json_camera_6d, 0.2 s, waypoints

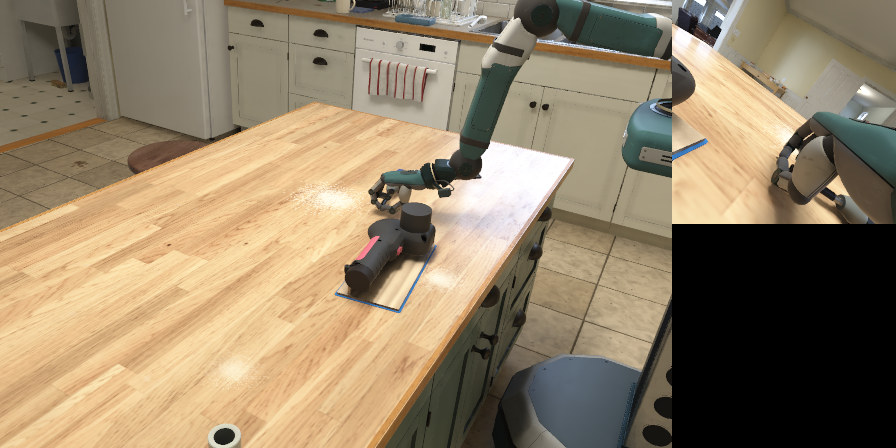R 106 -35 1428, -48 78 40, -84 -54 6, 0, tips 18 39 106, 19 52 108, 7 45 63. Base. Camera 653, 4 -88 -47
{"arm": {"position": [0.106, -0.035, 1.428], "rotation": [-0.259, 0.307, -0.916, -0.840, -0.540, 0.057], "gripper": 0.000, "thumb": [0.018, 0.039, 0.106], "index": [0.019, 0.052, 0.108], "middle": [0.007, 0.045, 0.063]}, "base": [0.000, 0.000, 0.000]}

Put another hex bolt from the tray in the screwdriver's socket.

{"arm": {"position": [0.106, -0.035, 1.428], "rotation": [-0.258, 0.306, -0.916, -0.840, -0.540, 0.056], "gripper": 0.000, "thumb": [0.018, 0.042, 0.104], "index": [0.020, 0.047, 0.104], "middle": [0.007, 0.045, 0.063]}, "base": [0.000, 0.000, 0.000]}
